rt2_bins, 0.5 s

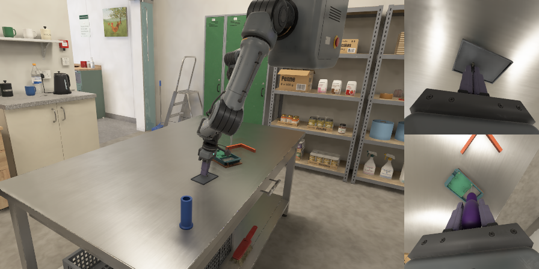R 379 -108 261, 0 -1 -100, -79 -61 1, 34. L 340 163 23, 16 4 -99, -24 97 0, 6. Base. Camera -387 1042 561, 62 -73 -29, -76 -65 3

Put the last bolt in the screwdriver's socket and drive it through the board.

0 128 128 128 128 128 128 189 128 128 125 128 128 128 233 128 128 128
